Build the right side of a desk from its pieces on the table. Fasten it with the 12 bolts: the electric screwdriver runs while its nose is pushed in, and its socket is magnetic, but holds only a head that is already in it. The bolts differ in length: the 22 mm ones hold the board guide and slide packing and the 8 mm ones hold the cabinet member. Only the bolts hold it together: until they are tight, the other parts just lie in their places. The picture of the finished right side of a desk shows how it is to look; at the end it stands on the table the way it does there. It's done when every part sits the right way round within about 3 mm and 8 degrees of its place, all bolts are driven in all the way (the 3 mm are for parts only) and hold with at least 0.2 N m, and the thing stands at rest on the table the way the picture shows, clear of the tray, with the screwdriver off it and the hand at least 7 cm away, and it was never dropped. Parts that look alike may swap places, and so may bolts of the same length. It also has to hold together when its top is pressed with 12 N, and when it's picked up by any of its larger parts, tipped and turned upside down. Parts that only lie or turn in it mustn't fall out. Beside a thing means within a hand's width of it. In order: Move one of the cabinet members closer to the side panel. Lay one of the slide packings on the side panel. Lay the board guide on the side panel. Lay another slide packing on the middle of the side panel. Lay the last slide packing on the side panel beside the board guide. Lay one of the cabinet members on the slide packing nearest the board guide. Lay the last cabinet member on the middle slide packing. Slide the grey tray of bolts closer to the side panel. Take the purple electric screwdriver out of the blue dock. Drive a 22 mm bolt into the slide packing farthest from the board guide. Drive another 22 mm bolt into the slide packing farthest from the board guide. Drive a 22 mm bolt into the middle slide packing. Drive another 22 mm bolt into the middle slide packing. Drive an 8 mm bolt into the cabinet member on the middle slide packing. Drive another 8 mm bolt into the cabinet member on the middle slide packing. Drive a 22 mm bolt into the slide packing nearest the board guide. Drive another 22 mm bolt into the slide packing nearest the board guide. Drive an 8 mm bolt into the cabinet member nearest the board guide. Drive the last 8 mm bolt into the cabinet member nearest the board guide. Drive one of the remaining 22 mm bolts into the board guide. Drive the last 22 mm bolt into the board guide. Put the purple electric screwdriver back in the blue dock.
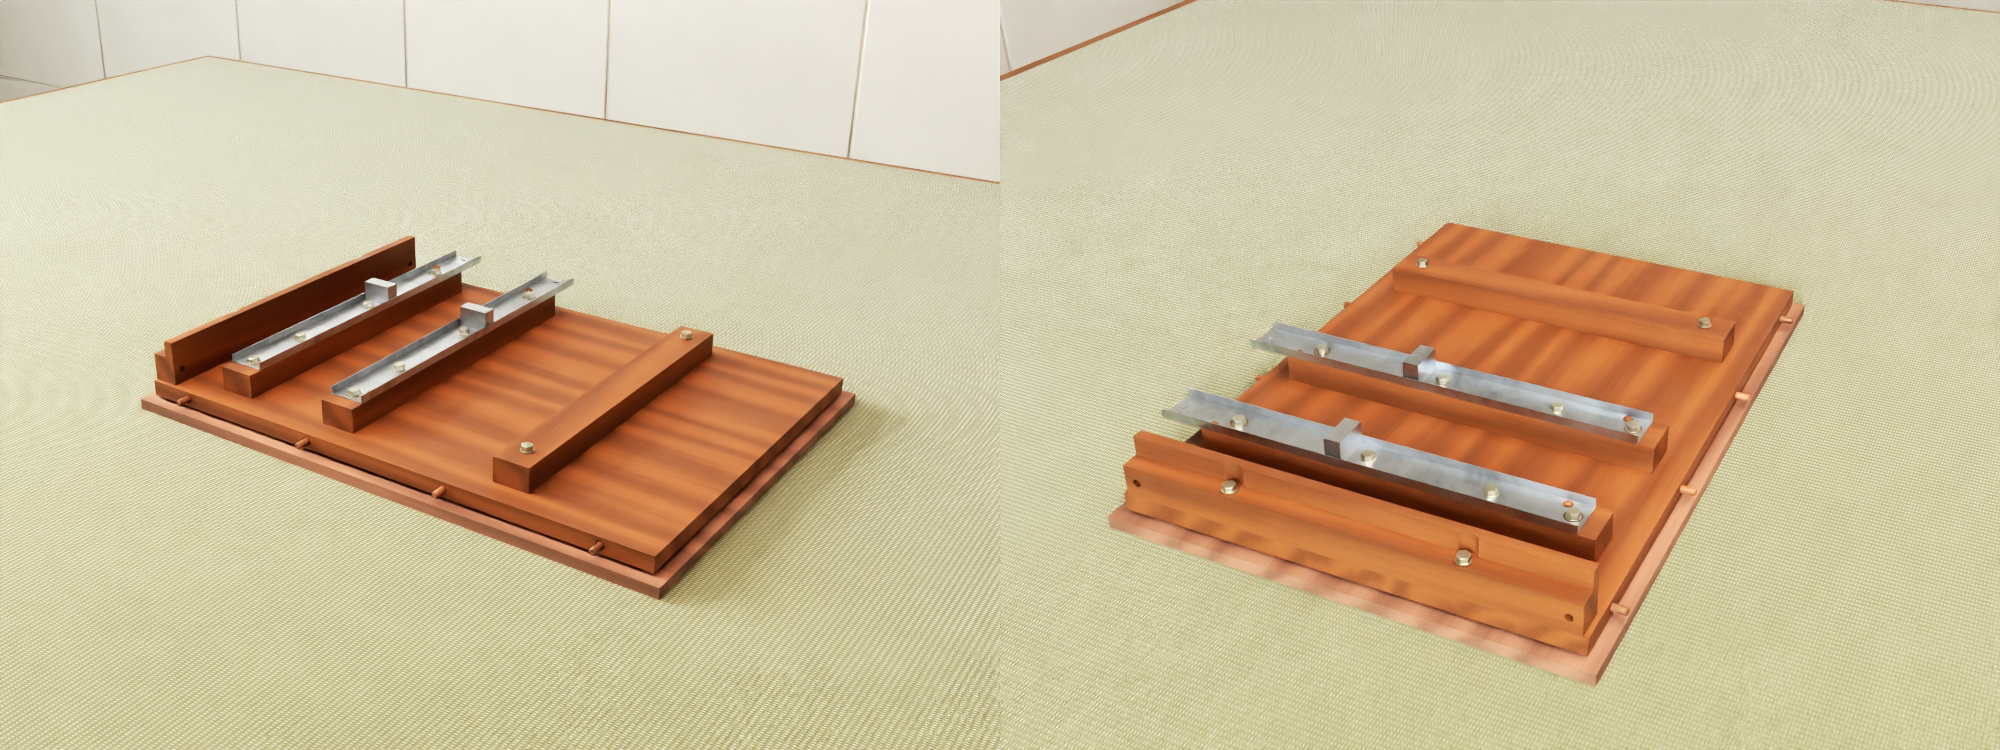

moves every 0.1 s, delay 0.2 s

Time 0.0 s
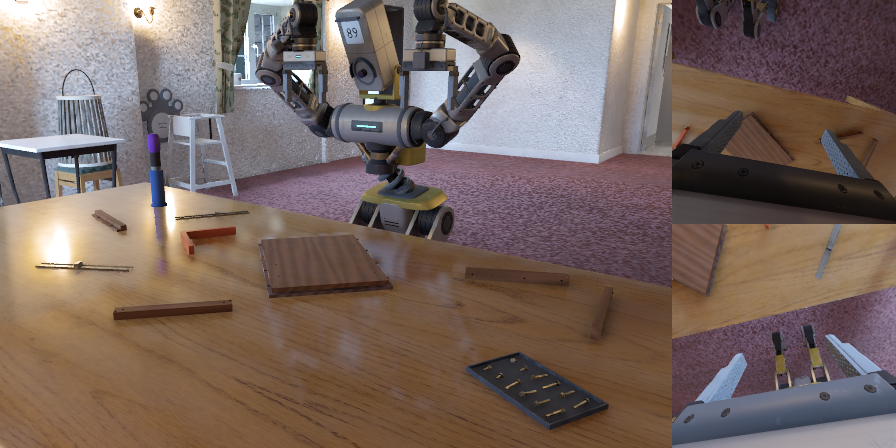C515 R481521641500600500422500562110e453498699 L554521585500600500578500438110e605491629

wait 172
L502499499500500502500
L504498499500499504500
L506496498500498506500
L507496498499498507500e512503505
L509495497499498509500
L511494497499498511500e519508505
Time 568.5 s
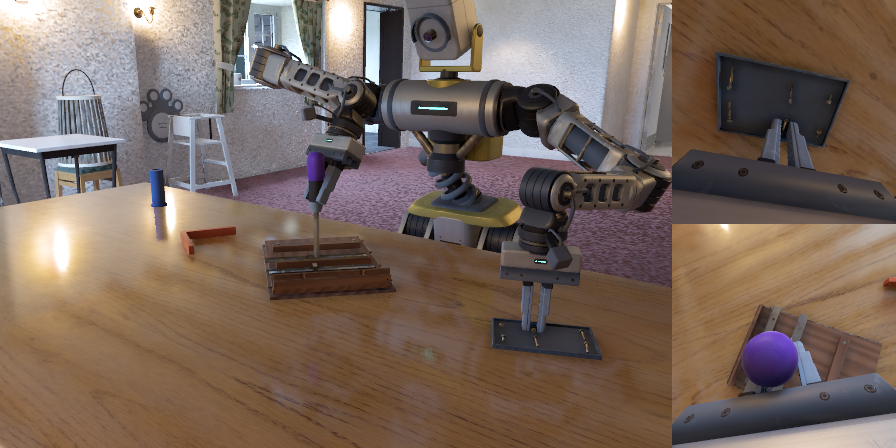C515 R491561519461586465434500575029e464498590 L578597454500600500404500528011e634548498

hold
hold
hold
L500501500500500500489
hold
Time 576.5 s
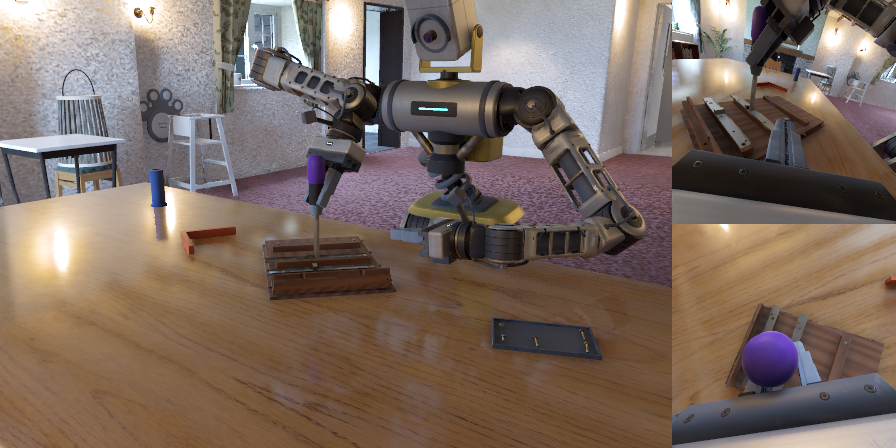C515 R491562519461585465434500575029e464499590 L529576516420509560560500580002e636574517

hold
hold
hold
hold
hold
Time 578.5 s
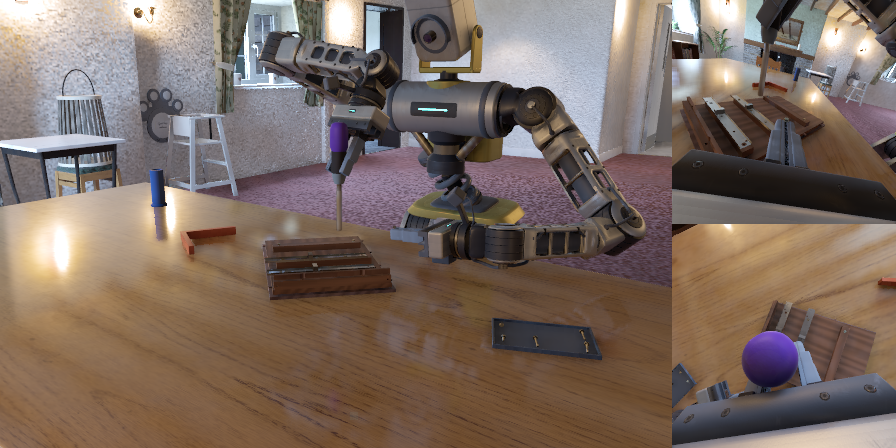C515 R507545518462586466434500575029e475489584 L529576516421509560560500580002e636574516

R541486493
R534490494
R524497496
R515501498
R507503499e506498497
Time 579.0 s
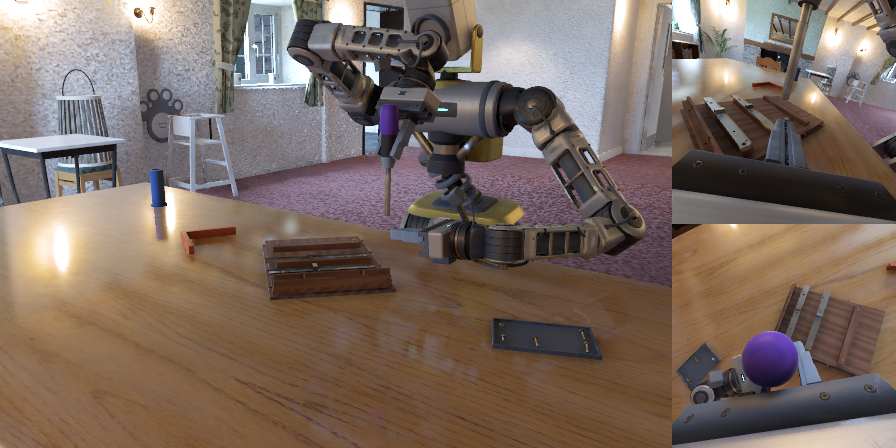C515 R527538514462586466434500575029e489485575 L529576516421509560560500580002e636574517

R502504500
hold
hold
hold
hold
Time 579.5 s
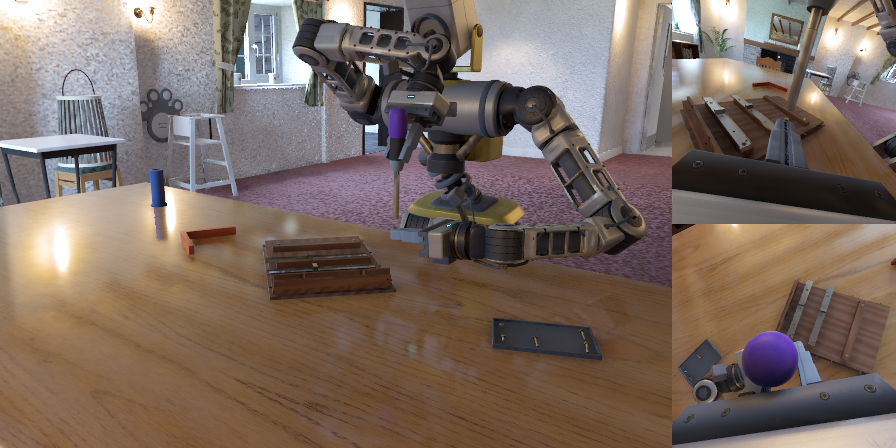C515 R529540514462586466434500575029e491485574 L529576516421509560560500580002e636573517

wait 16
L500499500
L501497499
L501495499
L501494500
L501495500
L500496499
L500497500
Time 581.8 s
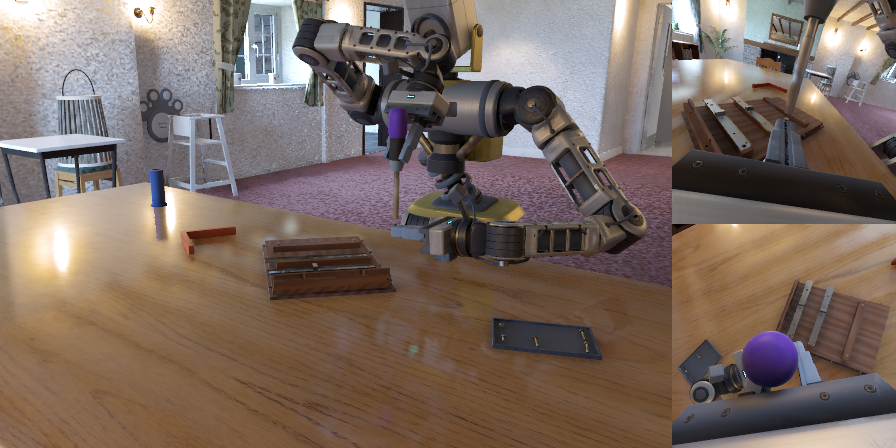C515 R529540514462586466434500575029e491485574 L529574515421509560560500580002e637573516

L500498500
L501498500
L501498500
L501498500
L501498500
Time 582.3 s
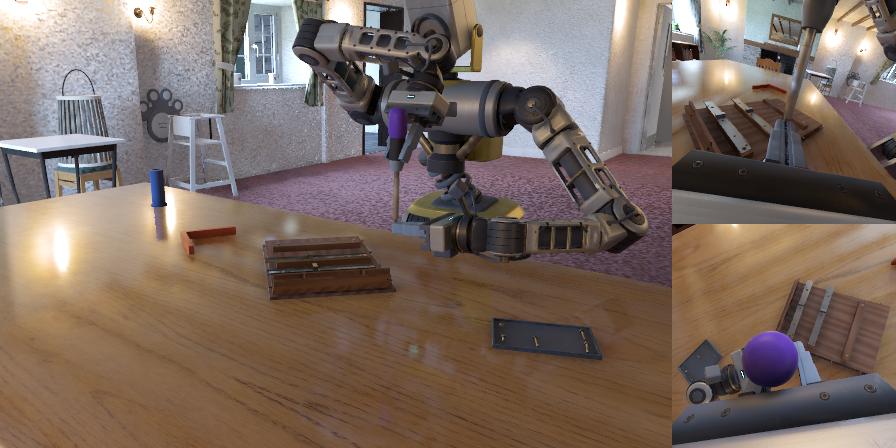C515 R529540514462586466434500575029e491485574 L530572515420509560560500580002e637572516

L500497500
L499496500
L499495500
L499495500501500501500
L499495500
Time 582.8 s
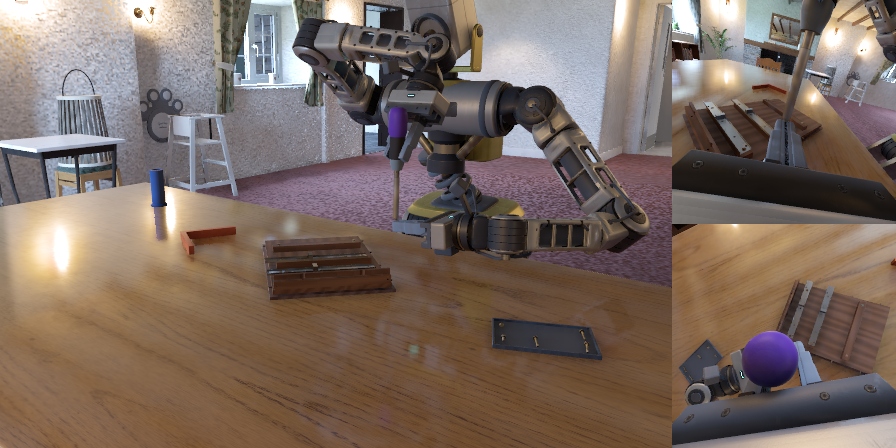C515 R529539514462586466434500575029e491485574 L530571515421509560560500580002e637572515

L500495500
L500495500
R500504500
R500503500 L499496500
L500496500
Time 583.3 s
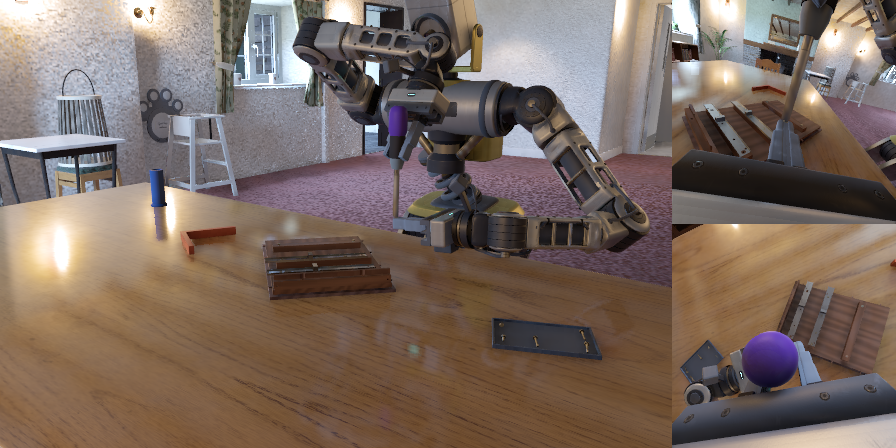C515 R529539514462586465434501575029e491485574 L530570515421509560560500580000e637572515

R500503501
hold
hold
L500500500
L500502500
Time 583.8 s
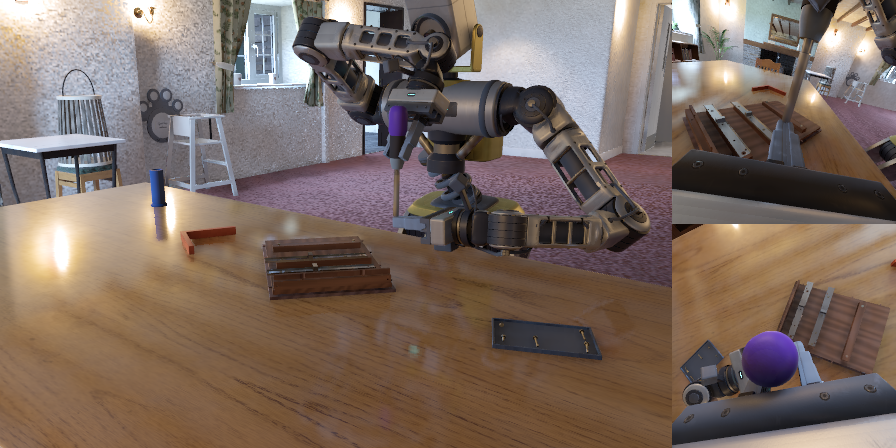C515 R529539514462585465434501575029e491485574 L530570515421509560561500580000e637571515

L500504500
L500503500
hold
hold
hold
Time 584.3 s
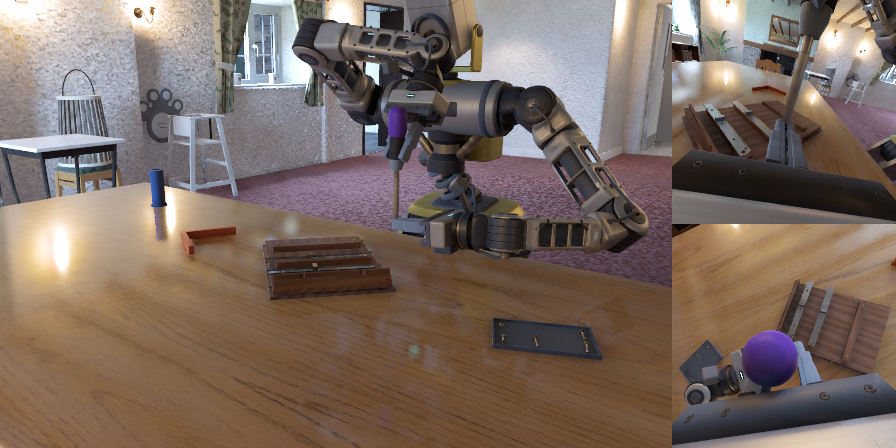C515 R529540514462586465434501575029e491485574 L530571515421508560560500580002e637572515

hold
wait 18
L500500500500500500514
L500501500500500500508
hold
hold
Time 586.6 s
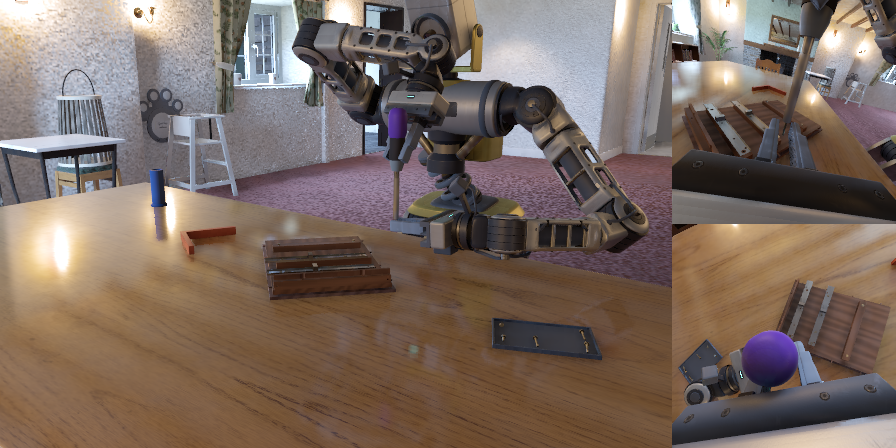C515 R529540514462586466434500575029e491485574 L530571515421508560560500580010e637572515

hold
L501500499
L502500498
R500498500 L505500496499500500500
R500497500 L507501493498500499500
R499496500 L511503487495501498500
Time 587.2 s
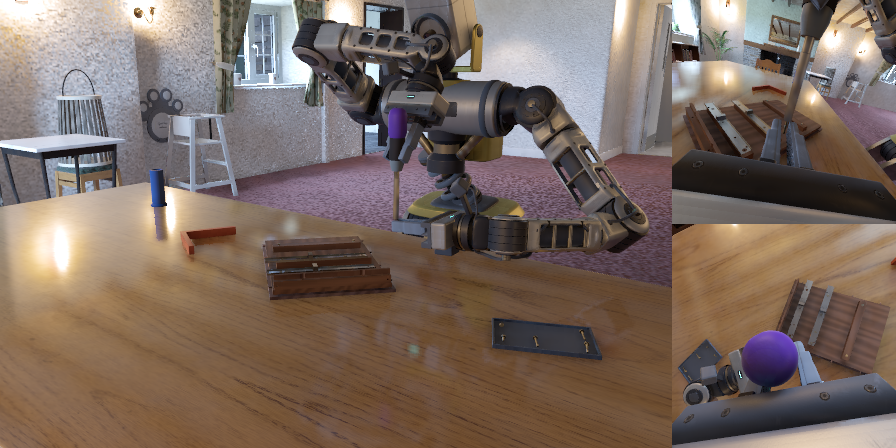C515 R529540514462586466434500575029e491485574 L531571514421508560560501580010e637572515

R497495499 L514504480489502497500
R491495498 L517506471483503495500
R483496496 L519509463477504493500
R474501493 L521510459473506491500
R466505489 L522510458472507490500
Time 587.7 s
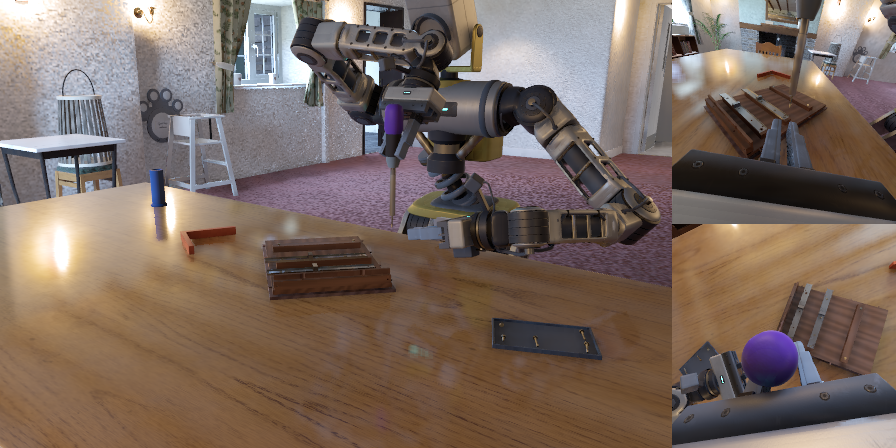C515 R525538513462586466434500575029e488485575 L539574501425530559564515575010e639564510

R460507487 L523511458472509490500
R458507487e481508510 L523512457472511489504
R458509488 L524512456473512488500
R458510489 L525512456474513488497
R459511490 L525511455475515487500
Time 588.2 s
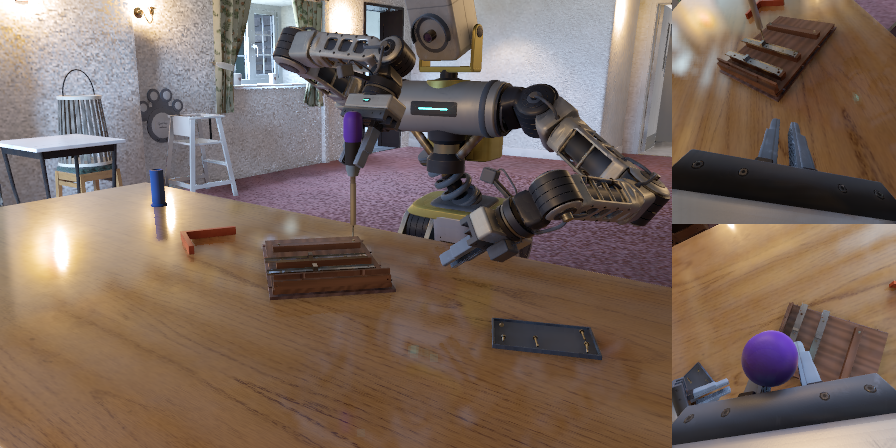C515 R503542506462586466434500575029e478490580 L552580478444571544581534548014e635553501

R459509490 L525510455476516486500
R462509490e489508507 L525509456477516485500
R466510490 L526509456478517484500
R474510492 L525509459481517484500
R483509495 L522510464484515484500
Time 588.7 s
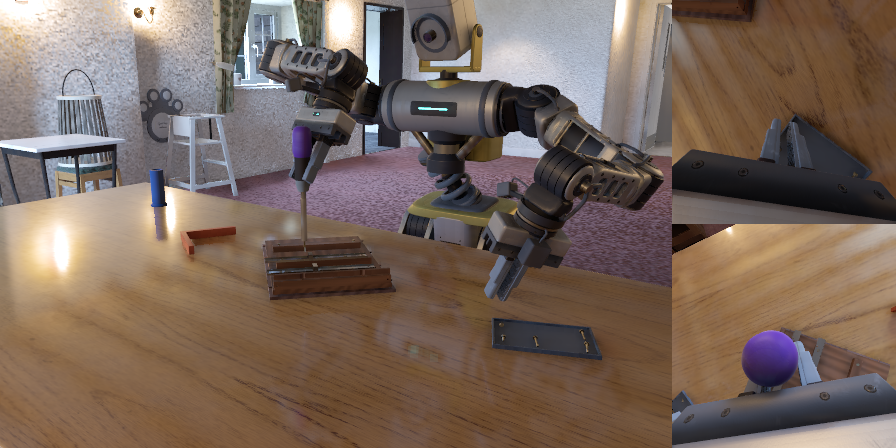C515 R482548501462586466434500575029e471496583 L566586453477596518597522507011e628545495

R491507498 L516509471487512487500
R497505499 L510508479490509492500
R499502500 L505506487494506495500
L502505495
L499503499
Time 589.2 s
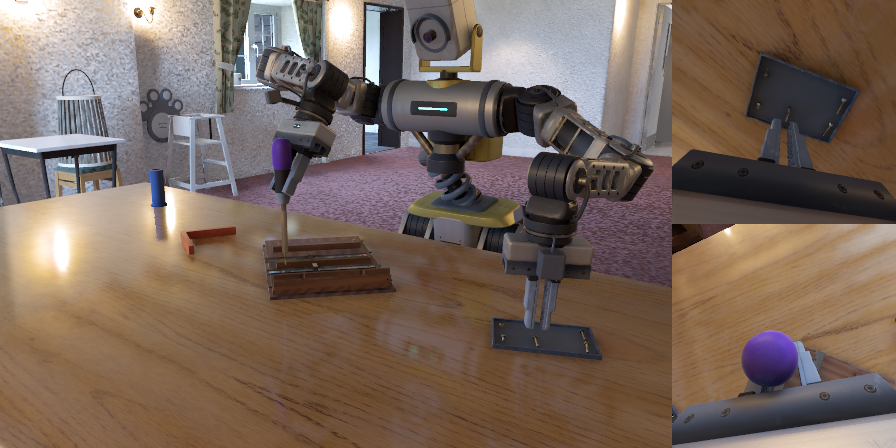C515 R477552499462586466434500575029e469499584 L574590439500600500599500484011e622542492

R501499500 L499502500
hold
hold
hold
hold
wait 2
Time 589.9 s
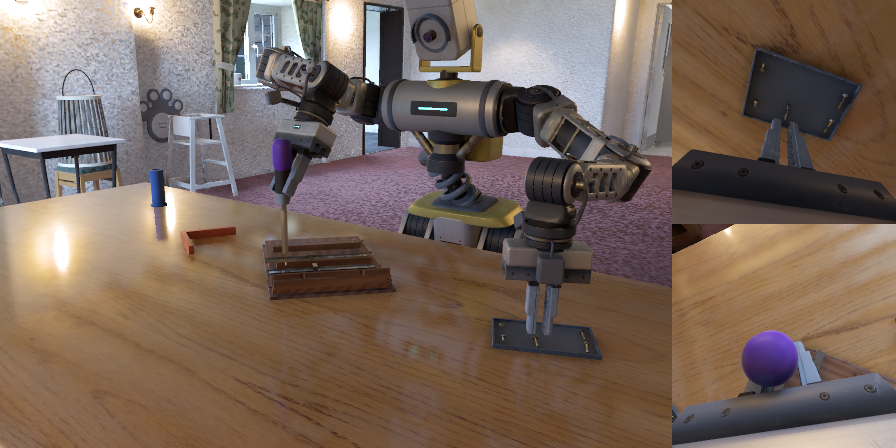C515 R477552499462586466434500575029e469499584 L574591439500600500599500484011e622542492

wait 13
R500500500 L500501501
R501502501 L501502503
R501504502 L501504505
R502504502 L502505505
R502504501 L502505504
R502503502 L502504502
R501501501 L500504501
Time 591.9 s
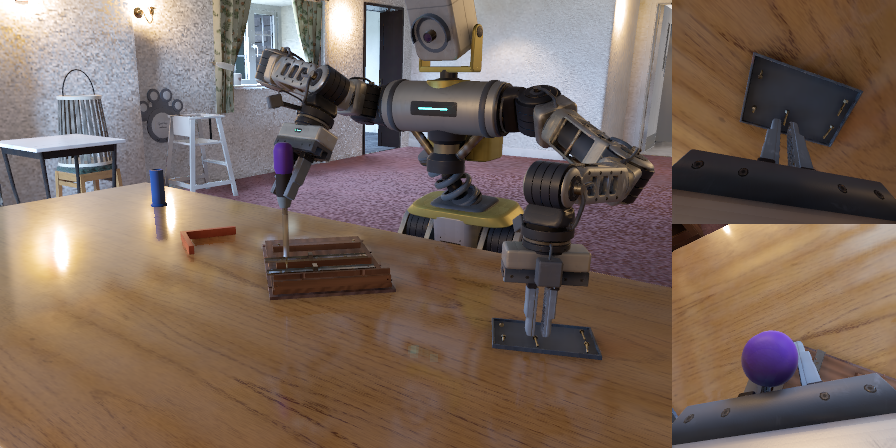C515 R477554500462586466434500575029e469500584 L575593441500600500599500484011e624544493

R500501500 L500504501
R499501499 L500504501
R499501499 L500504501
R499500499 L500504500
R499500499 L500504500
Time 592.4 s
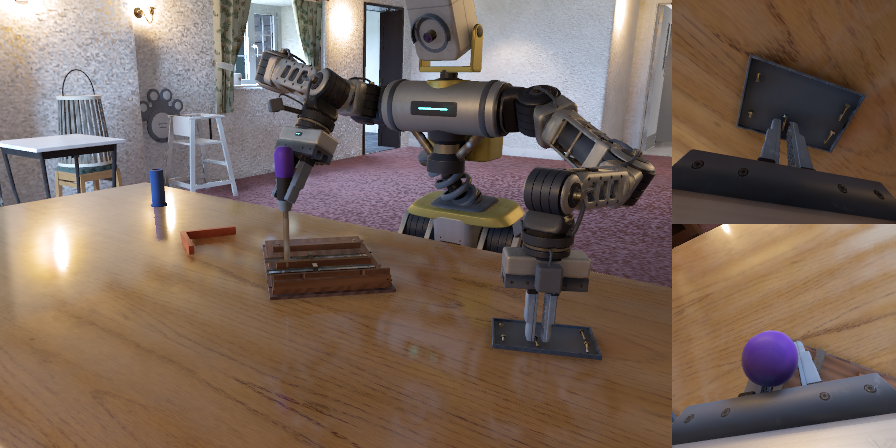C515 R477556500462586466434500575029e469501584 L575595441500600500599500484011e624544494

R499500500 L500503500
R499501500 L500502500
R500502500 L501502500
R501503499 L501502500
R501504499500500501500
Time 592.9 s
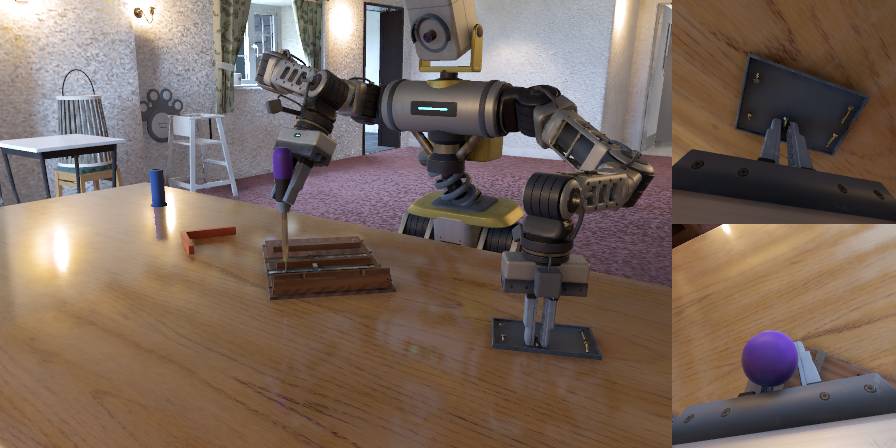C515 R477556499462586466434501575029e468501583 L575597441500600500599500484011e624545494

R501505500 L500501500
R501505501
R500505501
hold
R500505500
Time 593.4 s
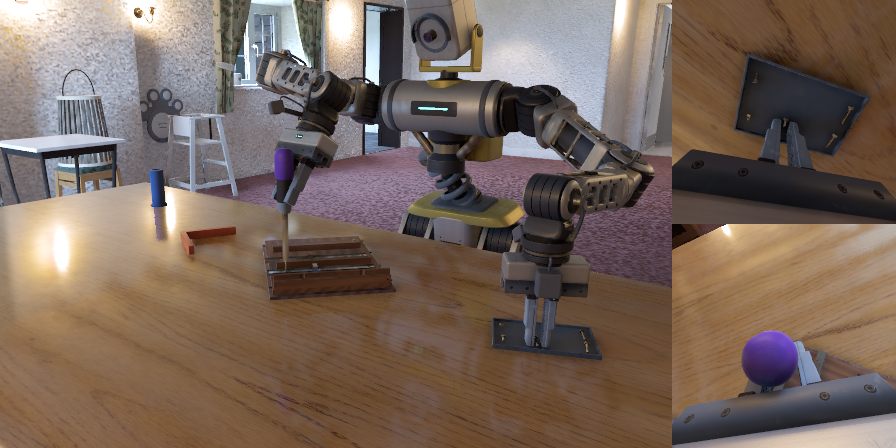C515 R477556499461585465434500575029e469501583 L575597441500600500599500484010e624545494

hold
hold
hold
hold
hold
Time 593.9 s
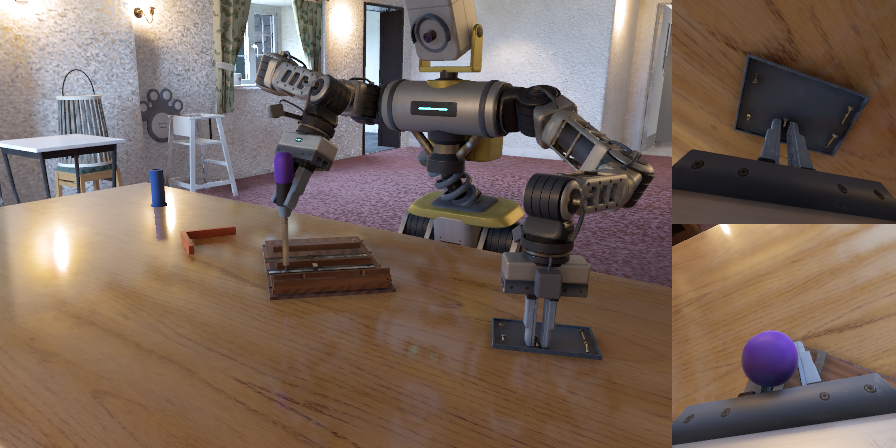C515 R477558499461585466434500575029e469502583 L575597441500600500599500484011e624545494

hold
hold
L500501500500500500489
R500500500
R500502500
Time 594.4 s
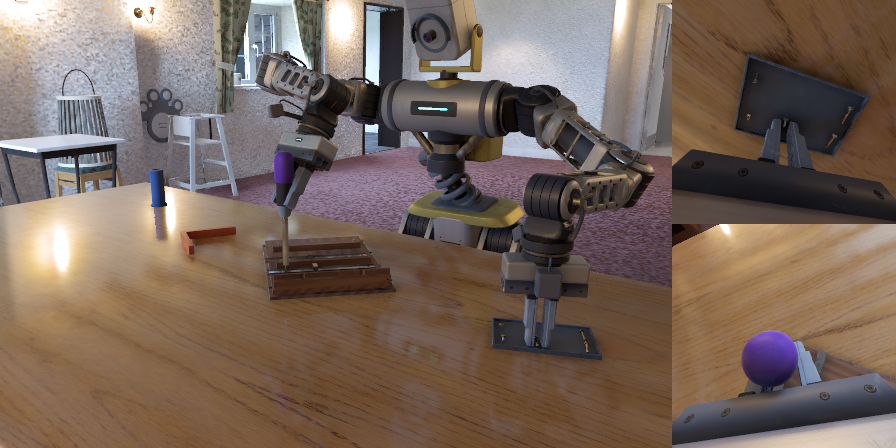C515 R477558499461585466434500575029e469502583 L575597441500600500599500484002e624545494

R500504501
R500505501
R500504501
R500504500
R500505500e501499500 L500500500
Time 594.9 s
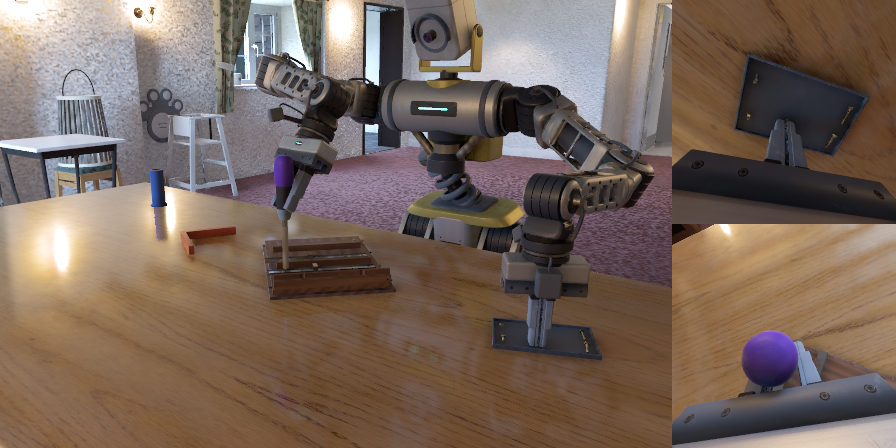C515 R477560499461585465434500575029e468503583 L575597441500600500599500484002e624545494

R501507501 L500497500e503496499
R501506501 L499492502501499501500
L497486505502498503500
L492484513505495506500
L486485523509491509500
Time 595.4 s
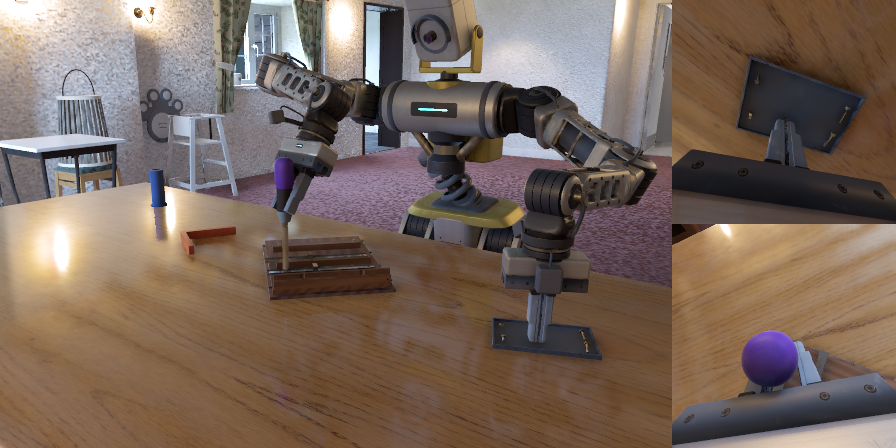C515 R477561499460585465434500575029e469502583 L574593442498600501599502485002e625543493

L481488532514487512500
L476491538517484515500
R500506501 L474493541520483516500
L473492542522483516500
L472491543523483515500
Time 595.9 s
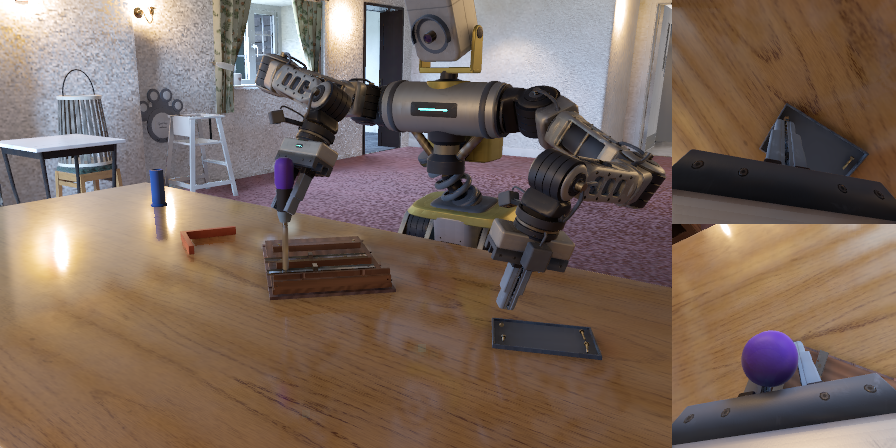C515 R477561499461585465434500575029e469502583 L564587460472593523596526514002e631547496

L472491543524484514500
L473492543525486513500e512514512
L473492543525487513500
R500506501 L473492543526488512500
L473493543527490511500
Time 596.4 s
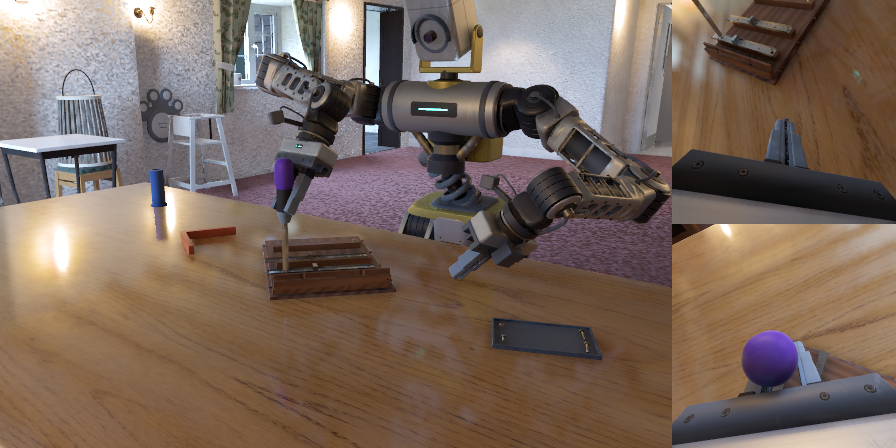C515 R477561499461585465434500575029e468502583 L549582484441566546578533553002e637555502

L474493542527492510500
L475493541526493509500
L477492538525494508500
R500505500 L480493535523496507500
L484494528518497506500
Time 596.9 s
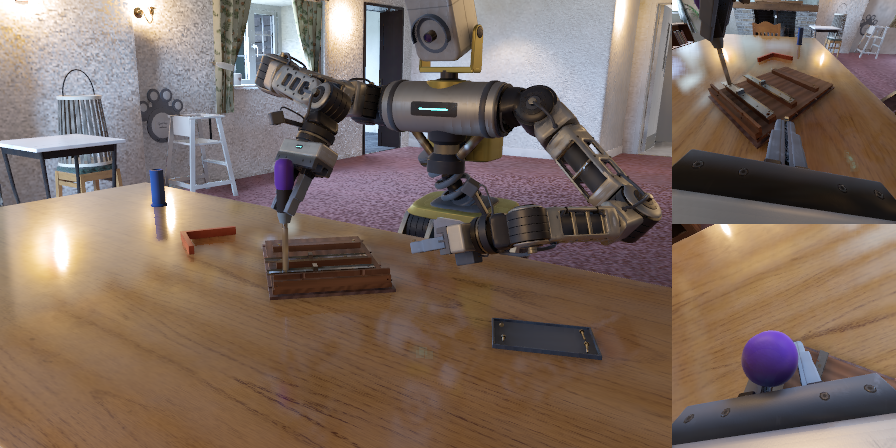C515 R477561499461585465434500575029e468502583 L535578506424527559563513576002e638568511

R500506501501500499500 L487495520513498504500
L492496511508499502500
L496497504
hold
hold
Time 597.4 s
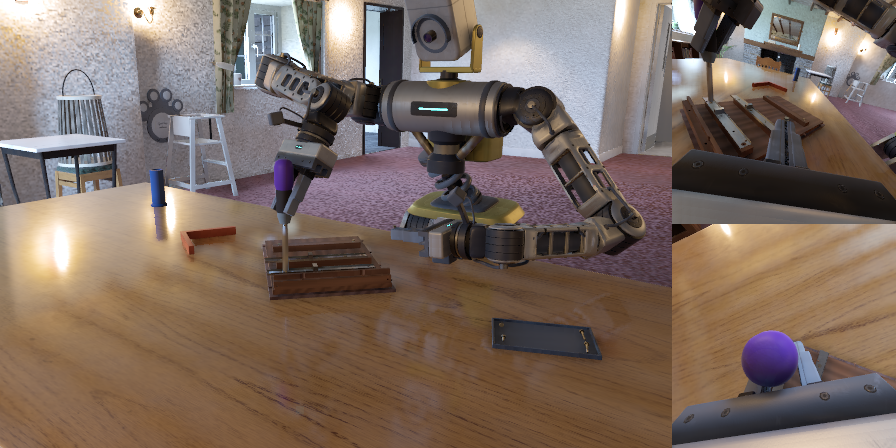C515 R477561499461585465434501575029e468503583 L529575516420508560560500580002e636574517

hold
hold
hold
hold
R501506501
